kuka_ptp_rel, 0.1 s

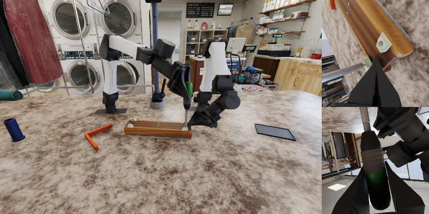R joints 52 13 93 10 89 0, 382 122 969, 54 72 -44, -80 60 0, 33. L joints 4 7 129 20 42 27, 350 140 821, 22 -76 -61, -10 60 -79, 0. Camera 922 -11 1167, -91 4 -41, 5 100 -1

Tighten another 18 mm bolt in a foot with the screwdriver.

R: PTP_REL {A1 -0.17, A2 -0.21, A3 0.43, A4 -0.42, A5 -0.27, A6 0.16}
R: GRIP(22.6)
